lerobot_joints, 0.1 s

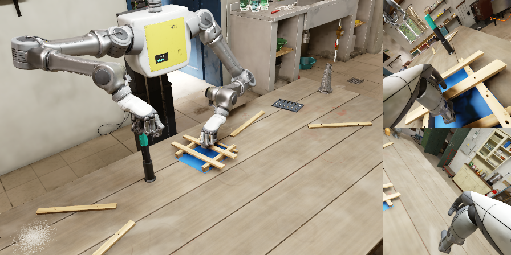R joints 51 97 -55 124 81 -44 24, 576 -403 302, 0 0 -100, 91 42 0, 26, tips 15 22 122, 17 80 124, 7 47 80, -10 43 72. L joints 23 26 -56 119 39 -63 -5, 445 -44 33, 2 -11 -99, -24 96 -12, 21, tips 15 -25 122, 17 -77 124, 7 -47 80, -11 -43 71. Torso joints 752. Base. Camera 1450 -844 876, -71 50 -50, 61 79 -7
{"right_j1.pos": 50.6, "right_j2.pos": 96.7, "right_j3.pos": -55.0, "right_j4.pos": 124.0, "right_j5.pos": 80.8, "right_j6.pos": -44.0, "right_j7.pos": 23.6, "right_grip.pos": 25, "right_thumb_x.pos": 15.0, "right_thumb_y.pos": 21.8, "right_thumb_z.pos": 122.1, "right_index_x.pos": 16.6, "right_index_y.pos": 80.0, "right_index_z.pos": 123.7, "right_middle_x.pos": 7.1, "right_middle_y.pos": 47.4, "right_middle_z.pos": 79.7, "right_ring_x.pos": -10.5, "right_ring_y.pos": 43.1, "right_ring_z.pos": 71.6, "left_j1.pos": 23.3, "left_j2.pos": 25.9, "left_j3.pos": -56.1, "left_j4.pos": 119.2, "left_j5.pos": 38.7, "left_j6.pos": -62.6, "left_j7.pos": -4.8, "left_grip.pos": 20, "left_thumb_x.pos": 15.4, "left_thumb_y.pos": -24.6, "left_thumb_z.pos": 122.3, "left_index_x.pos": 17.0, "left_index_y.pos": -76.6, "left_index_z.pos": 123.9, "left_middle_x.pos": 7.2, "left_middle_y.pos": -47.3, "left_middle_z.pos": 80.1, "left_ring_x.pos": -11.0, "left_ring_y.pos": -43.5, "left_ring_z.pos": 71.0, "t1.pos": 752.0, "forward.pos": 0.0, "left.pos": 0.0, "turn_left.pos": 0.0}

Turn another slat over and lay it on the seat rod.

{"right_j1.pos": 50.6, "right_j2.pos": 96.7, "right_j3.pos": -55.0, "right_j4.pos": 124.0, "right_j5.pos": 80.8, "right_j6.pos": -44.0, "right_j7.pos": 23.6, "right_grip.pos": 25, "right_thumb_x.pos": 14.8, "right_thumb_y.pos": 22.0, "right_thumb_z.pos": 122.1, "right_index_x.pos": 16.9, "right_index_y.pos": 80.0, "right_index_z.pos": 123.3, "right_middle_x.pos": 7.2, "right_middle_y.pos": 47.3, "right_middle_z.pos": 79.2, "right_ring_x.pos": -10.5, "right_ring_y.pos": 43.1, "right_ring_z.pos": 71.7, "left_j1.pos": 25.0, "left_j2.pos": 24.8, "left_j3.pos": -57.3, "left_j4.pos": 118.7, "left_j5.pos": 37.1, "left_j6.pos": -67.1, "left_j7.pos": -2.2, "left_grip.pos": 20, "left_thumb_x.pos": 15.8, "left_thumb_y.pos": -24.2, "left_thumb_z.pos": 122.3, "left_index_x.pos": 17.0, "left_index_y.pos": -76.5, "left_index_z.pos": 123.9, "left_middle_x.pos": 7.2, "left_middle_y.pos": -47.3, "left_middle_z.pos": 80.2, "left_ring_x.pos": -11.0, "left_ring_y.pos": -43.5, "left_ring_z.pos": 71.1, "t1.pos": 752.0, "forward.pos": -0.1, "left.pos": 0.0, "turn_left.pos": 0.0}
